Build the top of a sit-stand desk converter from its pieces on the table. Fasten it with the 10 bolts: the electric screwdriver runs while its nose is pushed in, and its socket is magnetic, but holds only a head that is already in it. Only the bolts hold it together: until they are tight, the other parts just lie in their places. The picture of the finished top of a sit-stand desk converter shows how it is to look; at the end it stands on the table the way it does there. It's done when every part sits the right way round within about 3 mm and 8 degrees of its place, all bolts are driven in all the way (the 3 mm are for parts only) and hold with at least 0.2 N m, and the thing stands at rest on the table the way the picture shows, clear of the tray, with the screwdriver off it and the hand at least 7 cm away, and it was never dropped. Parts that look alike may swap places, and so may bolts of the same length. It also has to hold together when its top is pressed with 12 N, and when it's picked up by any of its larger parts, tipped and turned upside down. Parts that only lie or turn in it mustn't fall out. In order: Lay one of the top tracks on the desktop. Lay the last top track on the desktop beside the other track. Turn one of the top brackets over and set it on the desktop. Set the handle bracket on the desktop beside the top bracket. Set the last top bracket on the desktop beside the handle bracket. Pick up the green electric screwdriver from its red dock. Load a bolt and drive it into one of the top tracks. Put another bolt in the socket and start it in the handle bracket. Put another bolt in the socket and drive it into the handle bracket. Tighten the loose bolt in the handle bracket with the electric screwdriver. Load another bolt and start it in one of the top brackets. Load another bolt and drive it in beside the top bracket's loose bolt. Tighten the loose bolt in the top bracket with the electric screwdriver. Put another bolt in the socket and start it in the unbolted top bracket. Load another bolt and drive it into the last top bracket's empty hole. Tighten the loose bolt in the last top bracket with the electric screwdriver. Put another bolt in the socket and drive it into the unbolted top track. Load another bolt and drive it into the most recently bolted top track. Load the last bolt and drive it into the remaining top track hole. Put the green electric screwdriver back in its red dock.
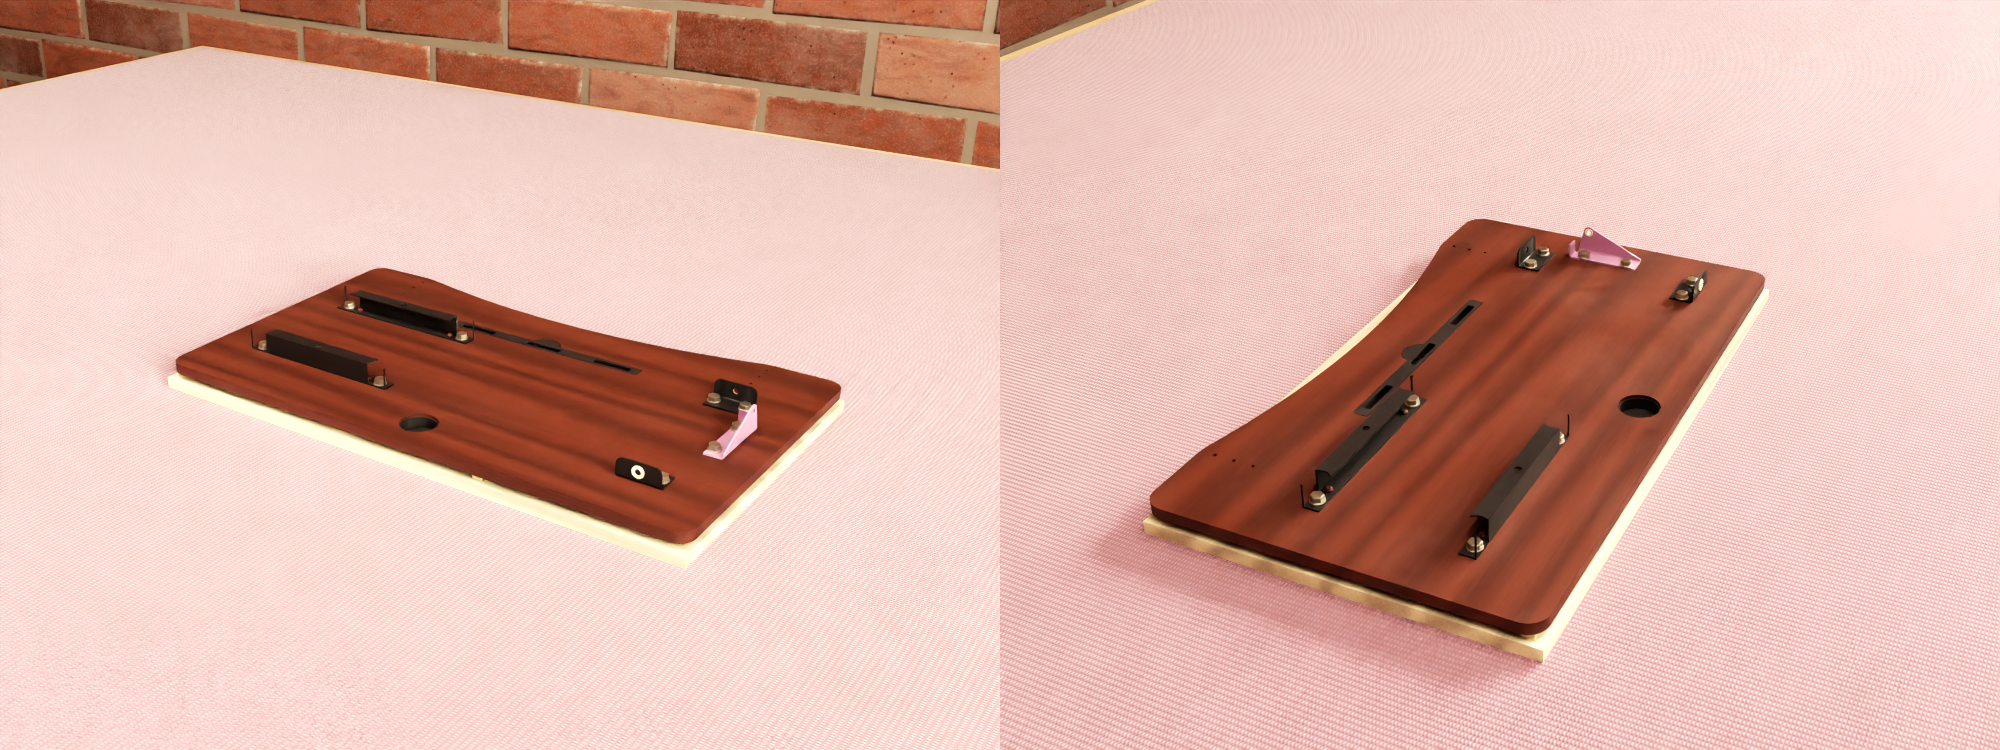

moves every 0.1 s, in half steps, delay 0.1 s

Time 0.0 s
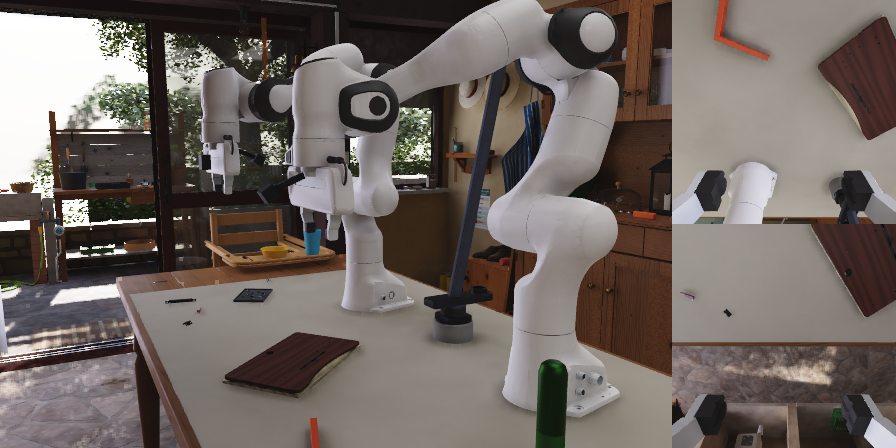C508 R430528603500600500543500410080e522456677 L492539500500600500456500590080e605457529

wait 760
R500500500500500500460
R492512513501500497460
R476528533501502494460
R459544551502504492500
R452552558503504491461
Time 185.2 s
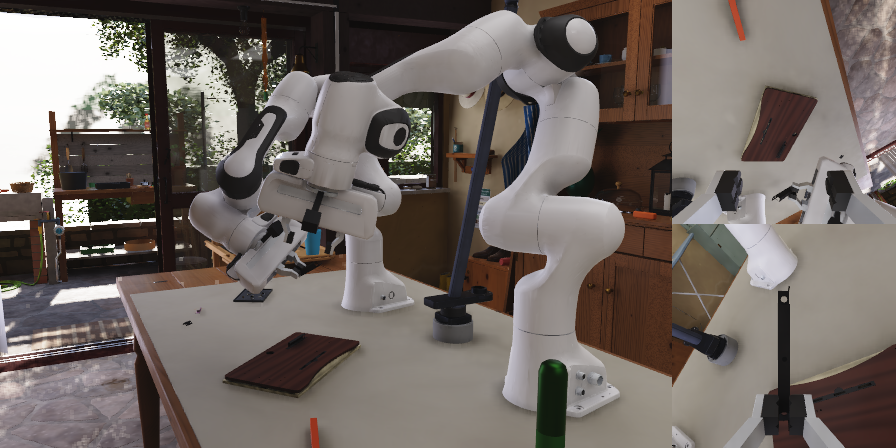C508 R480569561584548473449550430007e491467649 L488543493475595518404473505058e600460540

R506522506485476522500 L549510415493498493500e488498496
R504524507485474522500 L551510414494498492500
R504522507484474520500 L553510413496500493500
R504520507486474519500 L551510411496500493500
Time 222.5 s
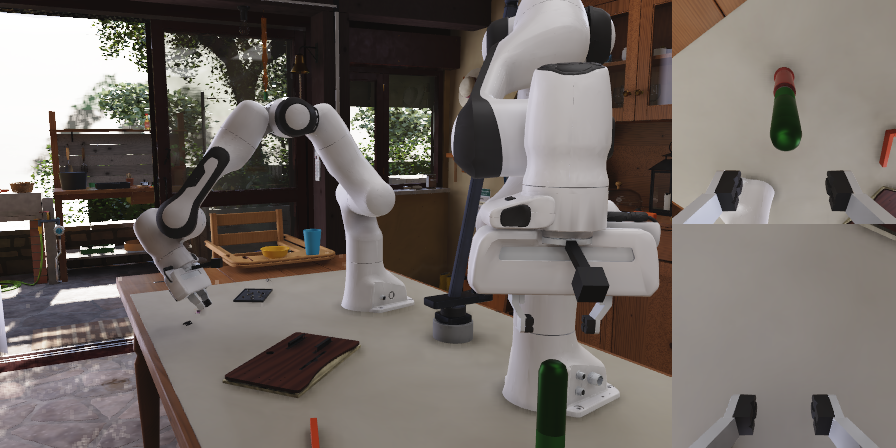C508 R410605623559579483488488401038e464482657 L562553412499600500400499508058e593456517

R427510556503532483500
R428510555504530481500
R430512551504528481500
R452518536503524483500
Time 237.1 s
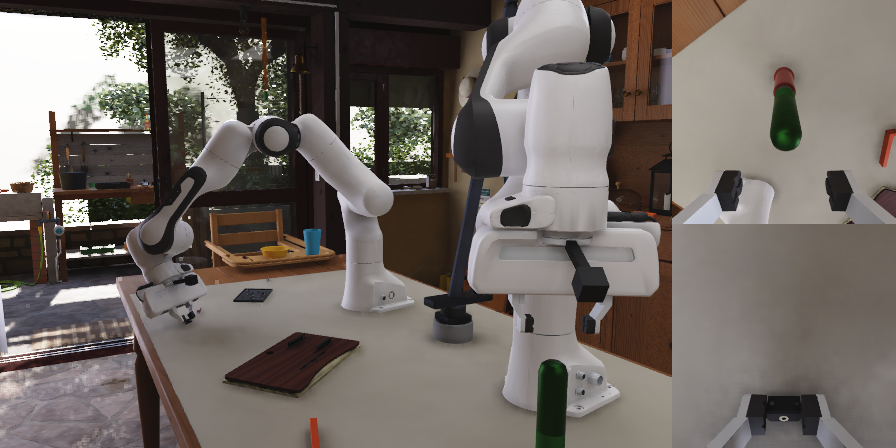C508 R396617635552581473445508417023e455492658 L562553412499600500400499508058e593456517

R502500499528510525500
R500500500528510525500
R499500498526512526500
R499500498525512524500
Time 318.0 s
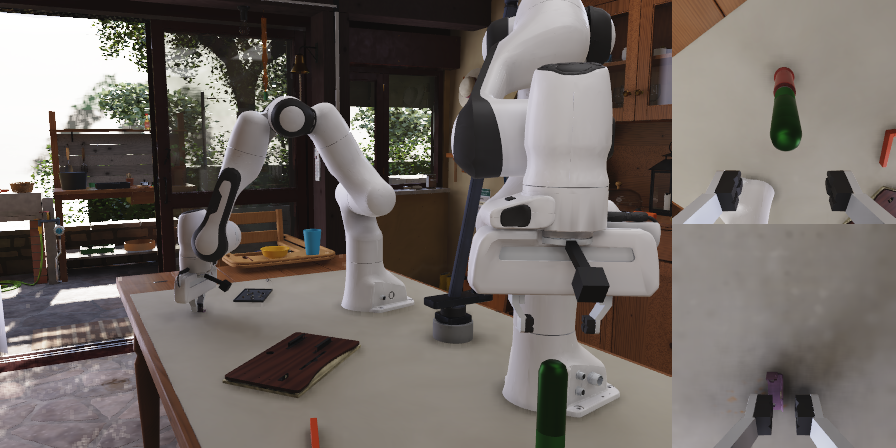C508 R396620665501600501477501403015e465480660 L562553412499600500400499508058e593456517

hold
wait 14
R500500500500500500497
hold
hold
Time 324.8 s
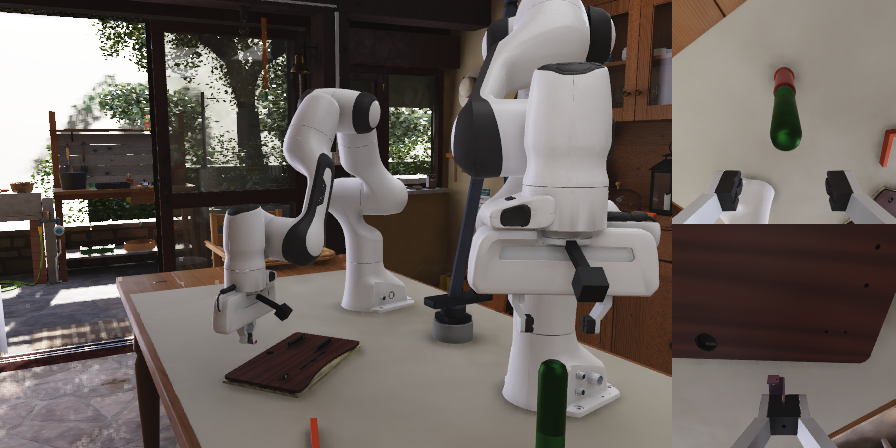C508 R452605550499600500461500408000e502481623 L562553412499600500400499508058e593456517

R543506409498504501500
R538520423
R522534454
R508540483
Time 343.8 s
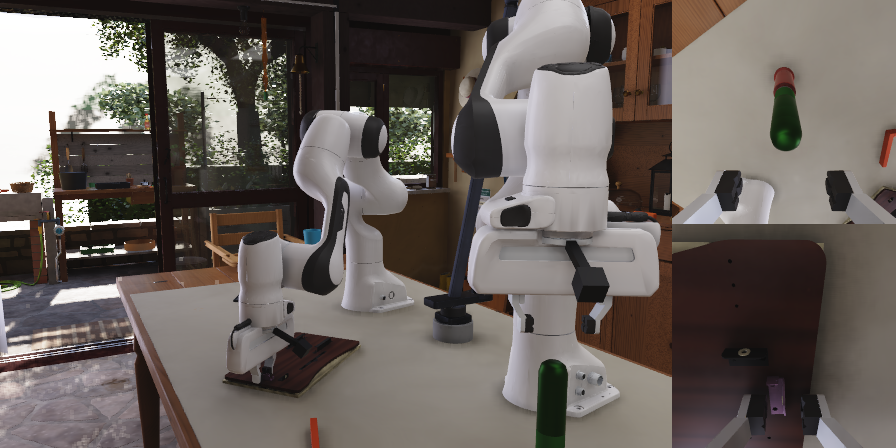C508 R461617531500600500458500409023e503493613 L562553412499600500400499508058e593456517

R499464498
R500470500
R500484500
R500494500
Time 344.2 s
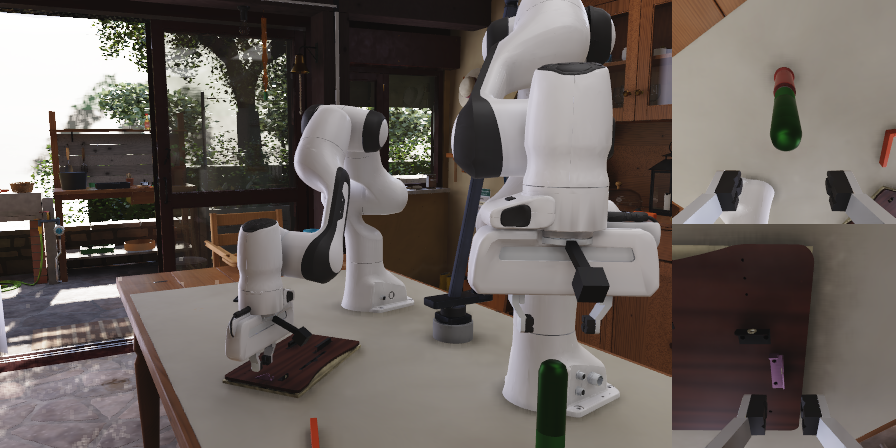C508 R461609531500600500458500409023e504489615 L562553412499600500400499508058e593456517

hold
hold
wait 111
R499484506
R498462516502498499514
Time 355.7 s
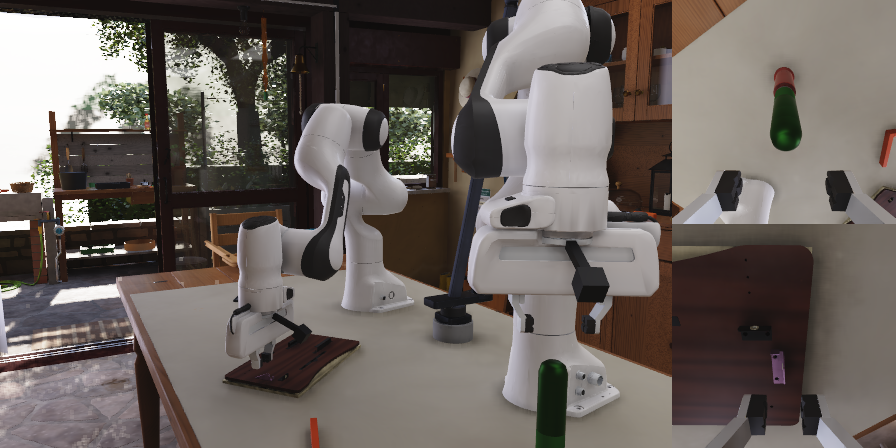C508 R461609531500600500458500409023e504488616 L562553412499600500400499508058e593456517

R494460542502494496500
R490482579504492492500
R483500602505490489500
R485504604504488488500
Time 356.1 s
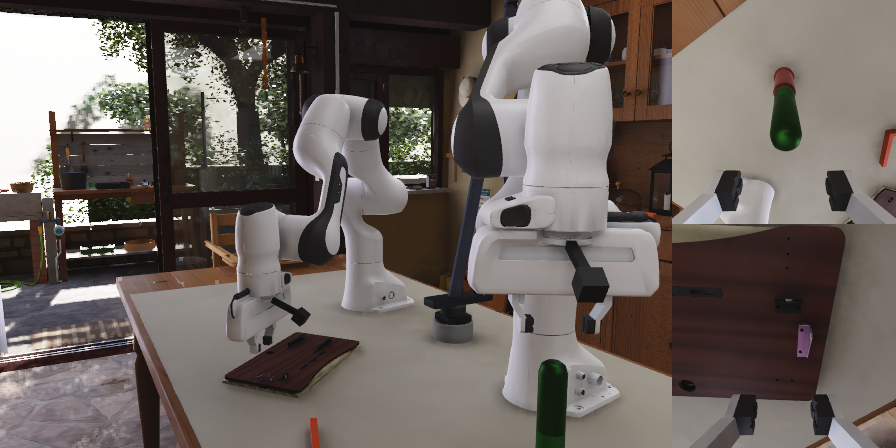C508 R459603543503600502462503407037e503479624 L562553412499600500400499508058e593456517

R485502604504488488500
R486502605504490488500
R486500605505490489500
R485502604505490489500
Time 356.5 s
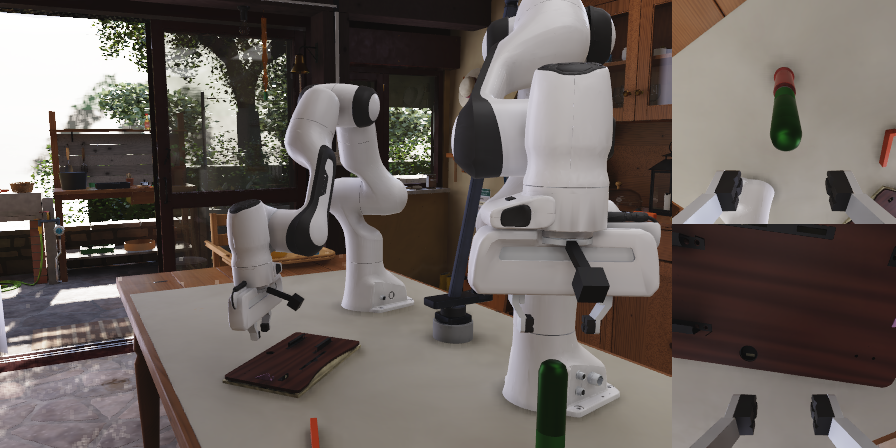C508 R456604566511599505471508405037e499472634 L562553412499600500400499508058e593456517

R483500602504488488500
R483502605506488487500
R485502604504490488500
R485502604504490488500
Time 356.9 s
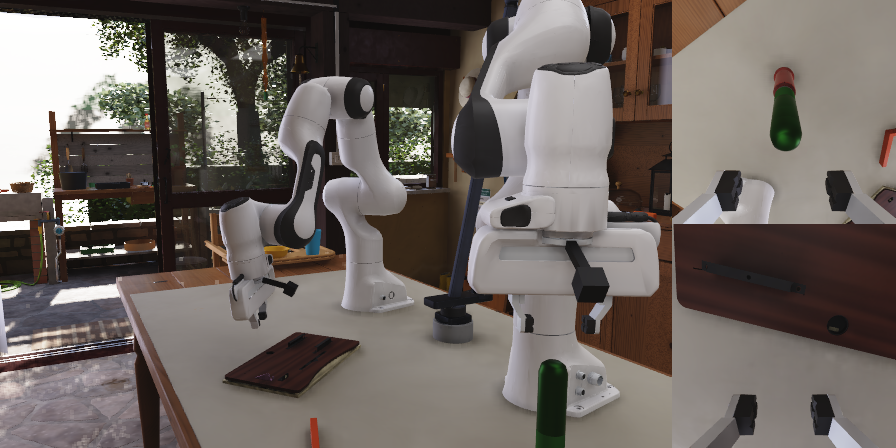C508 R453604588518598509481513403037e497468643 L562553412499600500400499508058e593456517

R483500605504490488500
R483502605504490488500
R485502604502490489500
R486500603502490489500
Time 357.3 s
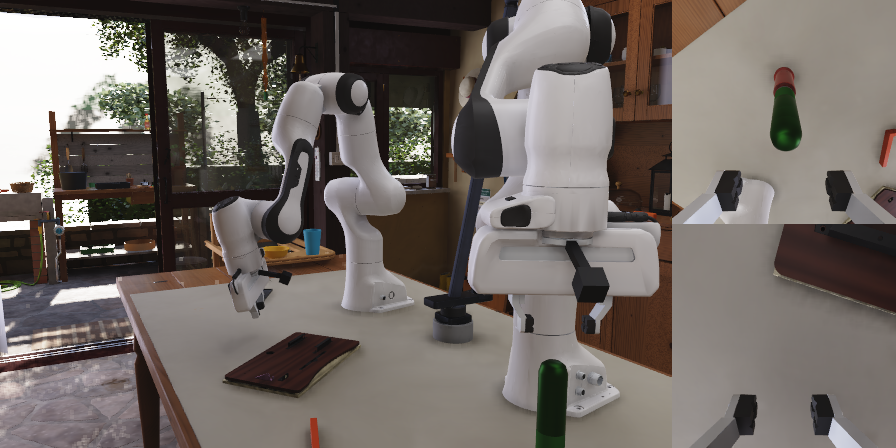C508 R449604610525596512490515402037e495465651 L562553412499600500400499508058e593456517

R483500602502490489500
R483500602504490488500
R485500604504490488500
R483500602502490489500
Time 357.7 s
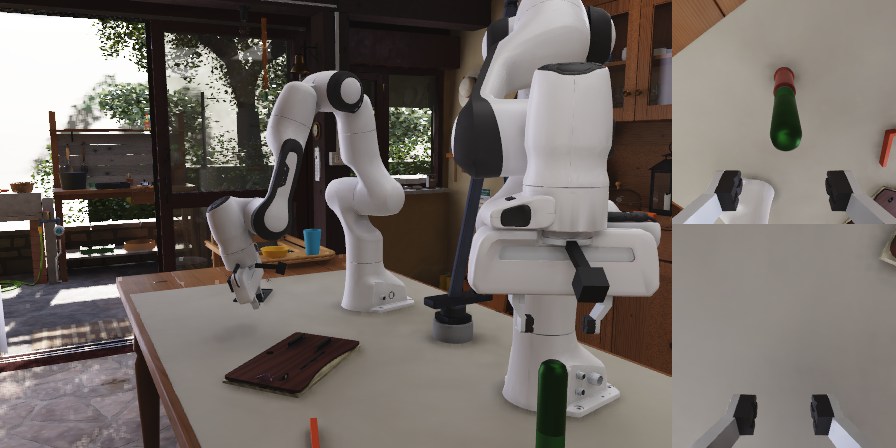C508 R446604630532594515498517401037e494463657 L562553412499600500400499508058e593456517

R485502604501490487500
R483502602501490487500
R485502604501490487500
R485500604502490489500
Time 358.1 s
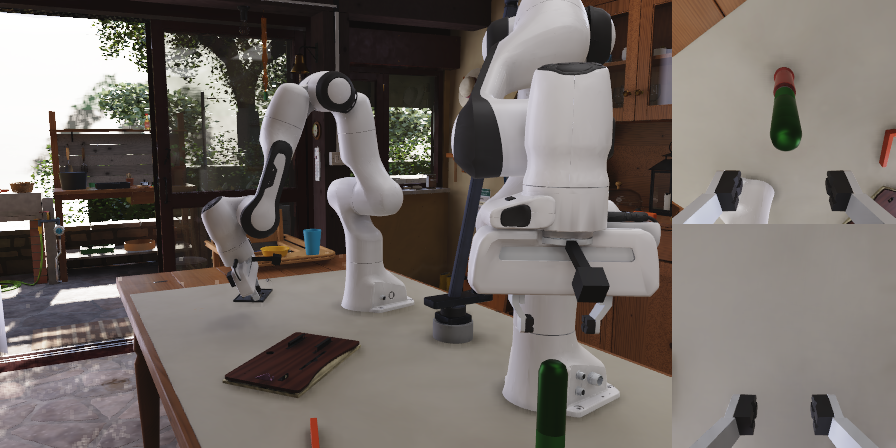C508 R443604652539590518508517402037e491463662 L562553412499600500400499508058e593456517

R485500604502492489500
R482500603501492487500
R482500603501490487500
R482500603500490488500e471514503
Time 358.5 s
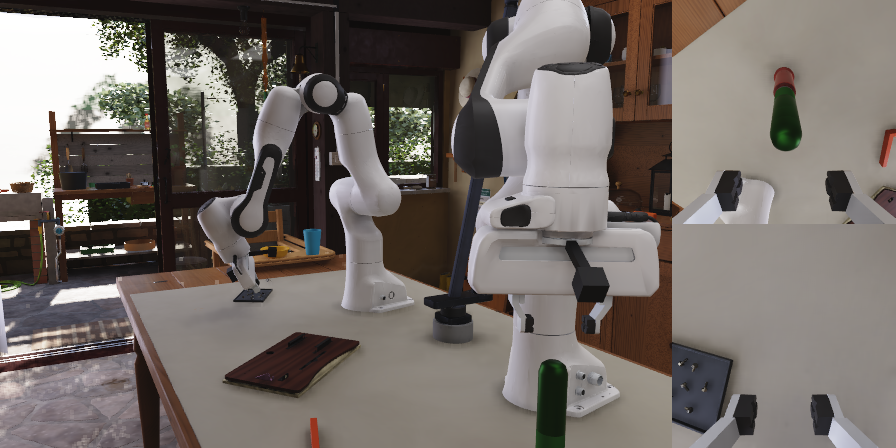C508 R439604674546586521516516403037e486464666 L562553412499600500400499508058e593456517

R483500602500490488500
R483500602501490487500
R485502604501492487500
R485504604501492487500
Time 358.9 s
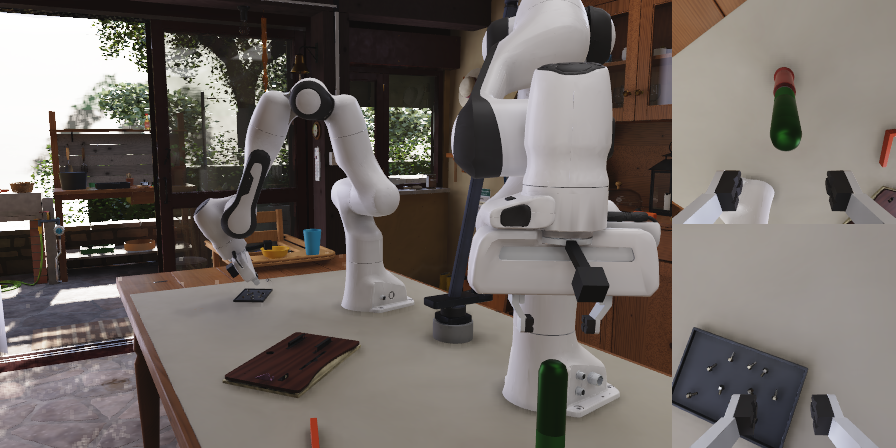C508 R435604699553581525526512404037e477469667 L562553412499600500400499508058e593456517

R485506604500490488500
R482506600500490488500
R481506601500492488500
R481506601500492488500
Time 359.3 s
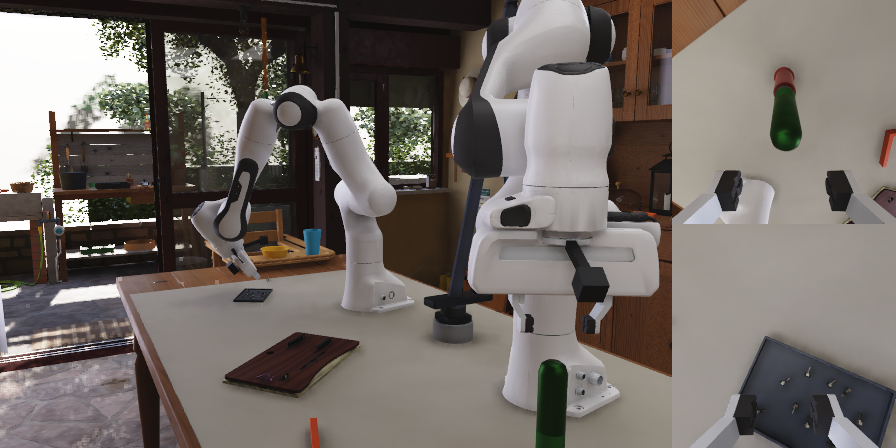C508 R431605721559576527534508406037e467475670 L562553412499600500400499508058e593456517

R483506602500492488500
R483508602500490488500
R486512603498492487500
R488514599500492488500
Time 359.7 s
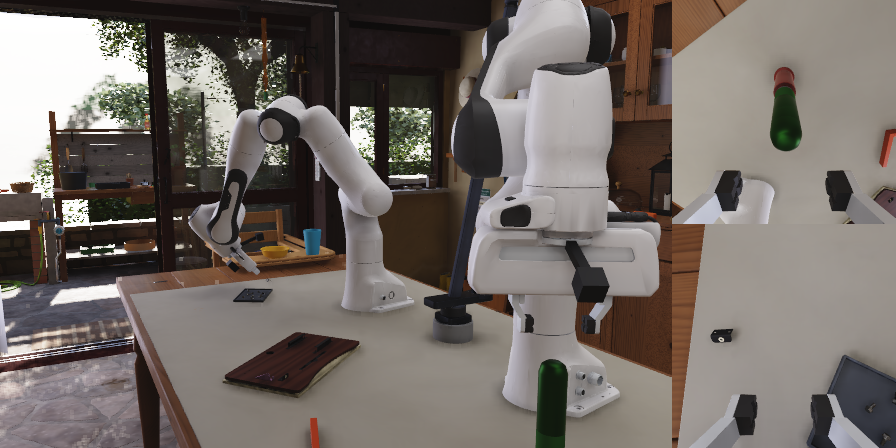C508 R428607743564571530540503408037e457485676 L562553412499600500400499508058e593456517

R502518575500494493500
R516524542501496497500
R517520518502498499500
R508510504
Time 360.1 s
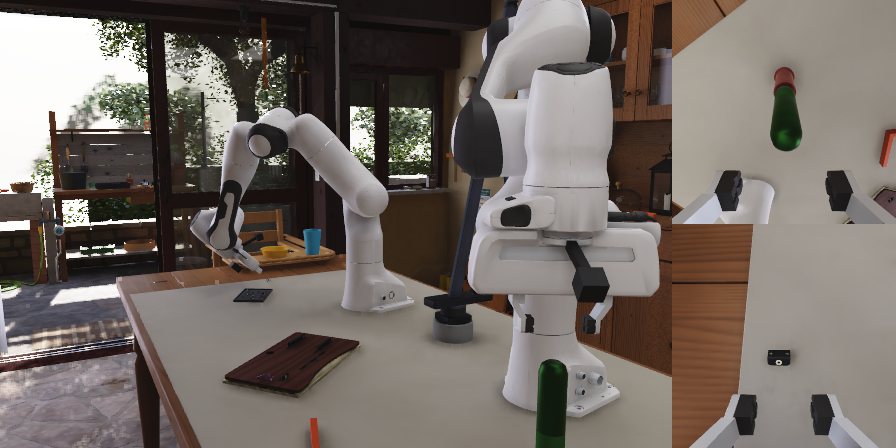C508 R429610757567567531543500410037e453490680 L562553412499600500400499508058e593456517

hold
hold
hold
R500500500
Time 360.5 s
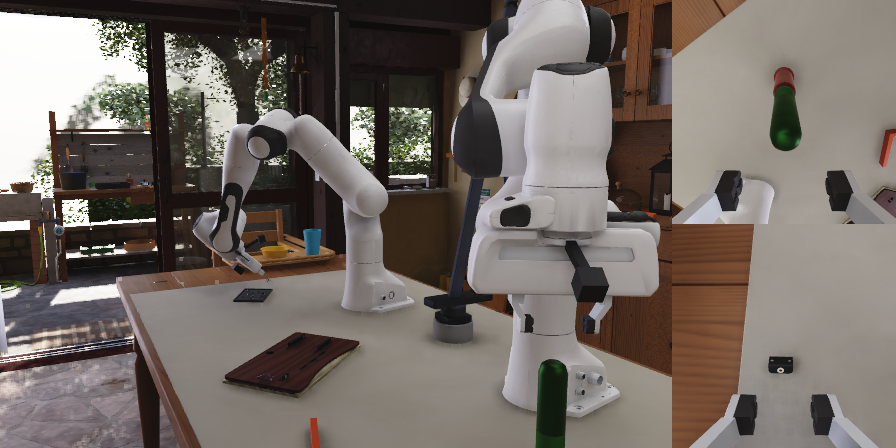C508 R430611757567567532543500410037e452491681 L562553412499600500400499508058e593456517

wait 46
R501502502
R513510508
R526520514500502500500
R533524517500504500500e490514507
R530522516
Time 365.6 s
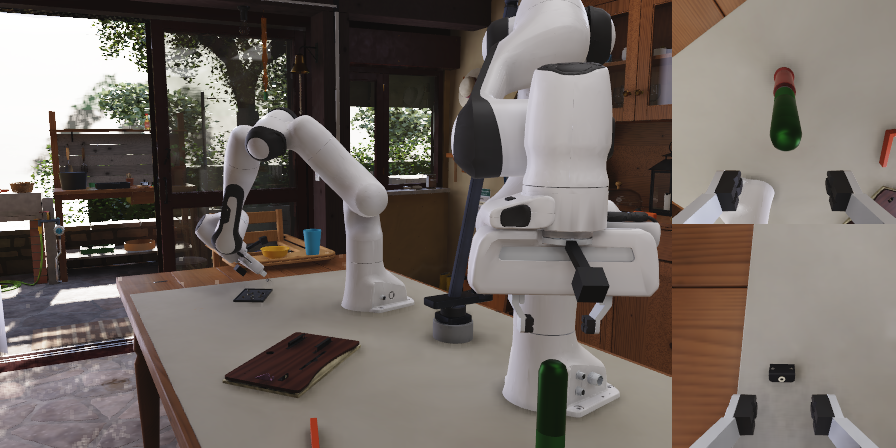C508 R433614759567567531542500409037e451492682 L562553412499600500400499508058e593456517

R519516511
R509508506
R504504502
R507504503
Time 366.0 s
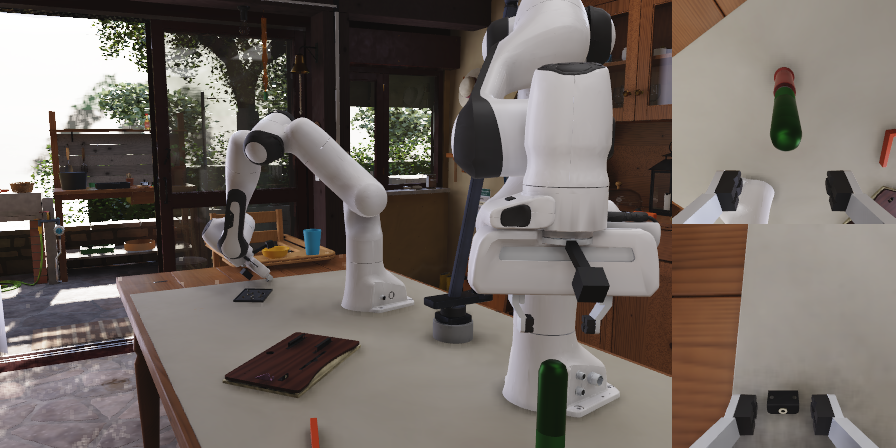C508 R437617761567567531542500409037e450494682 L562553412499600500400499508058e593456517

R504504502
R500504500
R500504500
R500504500
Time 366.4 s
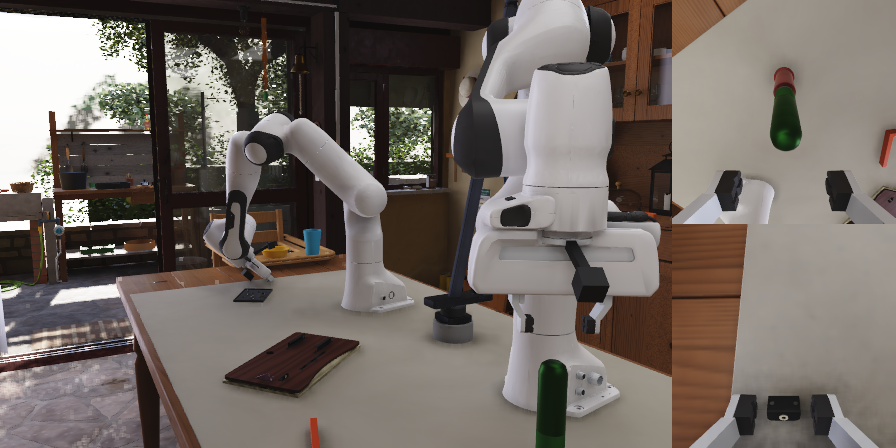C508 R437618762567567531542500409037e450494683 L562553412499600500400499508058e593456517

R500504500
R500504500
R500504500
R500504500
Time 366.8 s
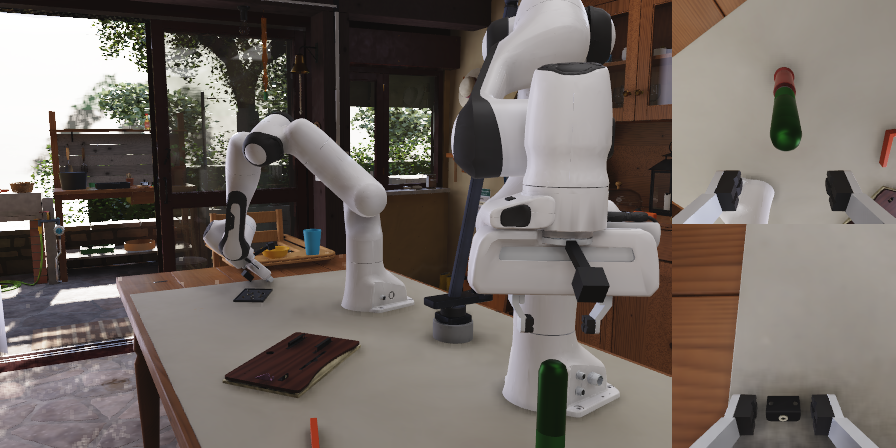C508 R437619762567567531542500409037e450495683 L562553412499600500400499508058e593456517

hold
hold
hold
hold
hold
hold
hold
hold
hold
hold
hold
hold
hold
hold
hold
R500500500
R500498500
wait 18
R500500500500500500497
hold
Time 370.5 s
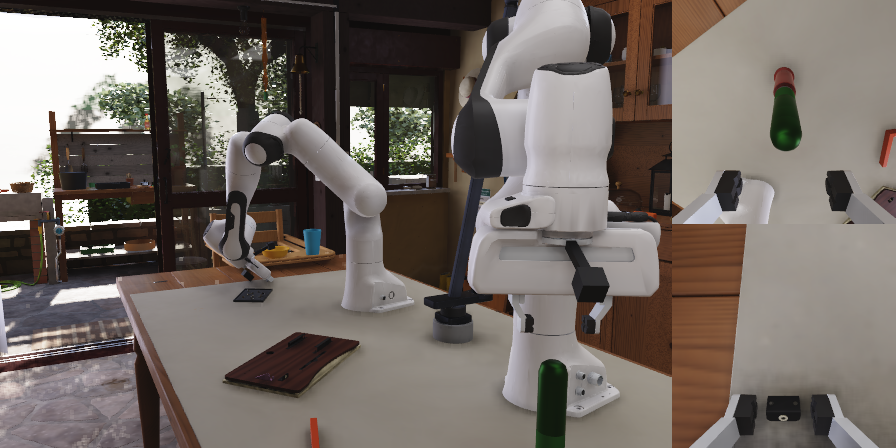C508 R437619762567567531542500409037e450494683 L562553412499600500400499508058e593456517

R500500500500500500497
hold
R500500500500500500497
hold
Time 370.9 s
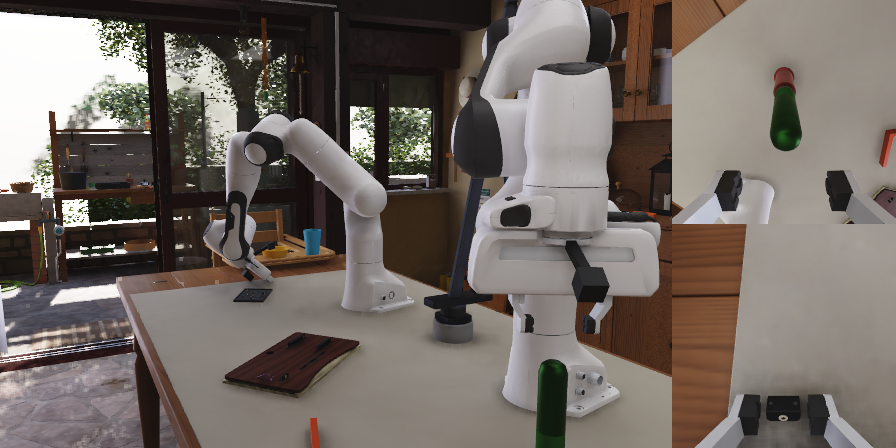C508 R437619762567567531542500409029e450494683 L562553412499600500400499508058e593456517

R500500500500500500497
hold
R500500500500500500497
hold
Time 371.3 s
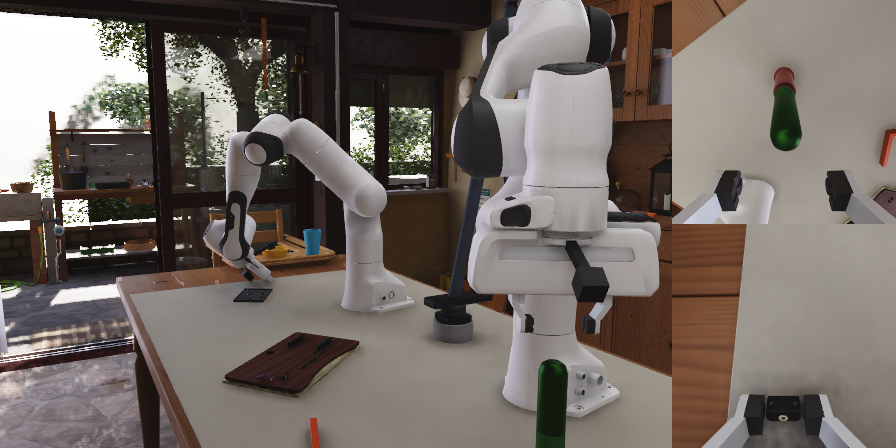C508 R437619762567567531542500409023e450494683 L562553412499600500400499508058e593456517

R500500500500500500497
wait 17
R500498500498500504500
R500494500496500508500
R500492500494500516500
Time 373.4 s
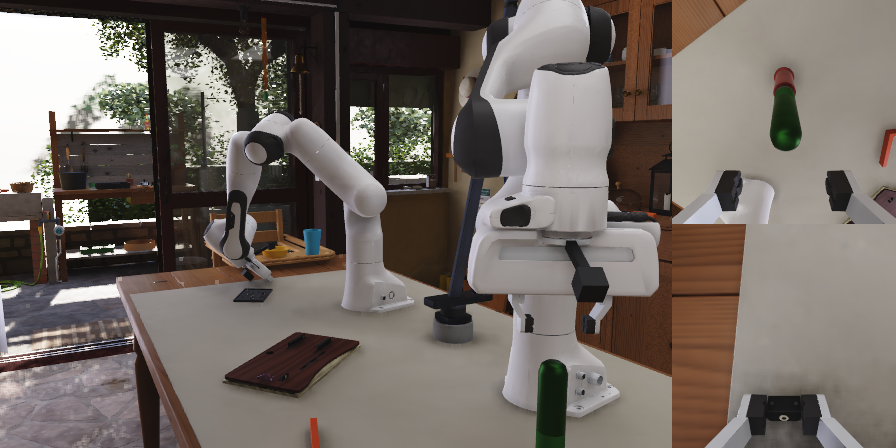C508 R437618762565569530542500409023e451493684 L562553412499600500400499508058e593456517

R500494500489500524500
R501498502487500530500
R501500502485500532500
R500500500483500533500
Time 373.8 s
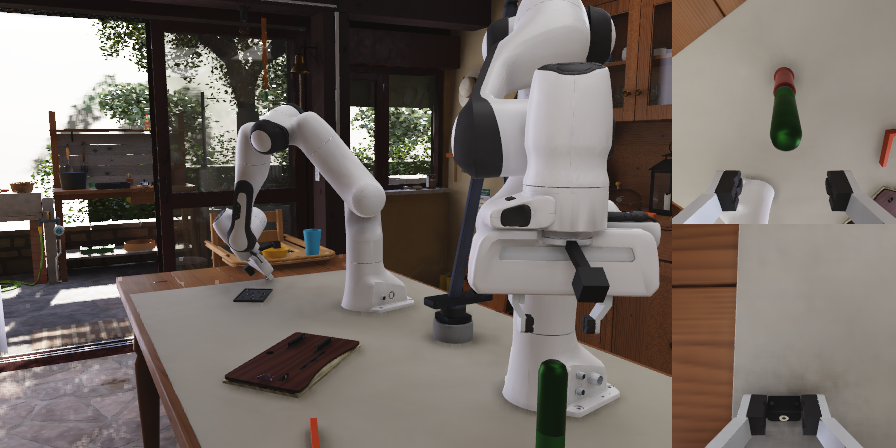C508 R437617762550583523542500409023e457485689 L562553412499600500400499507058e593456517

R500498500484502534500
R500498500486502533500
R499498498486500533500
R500500500484500534500
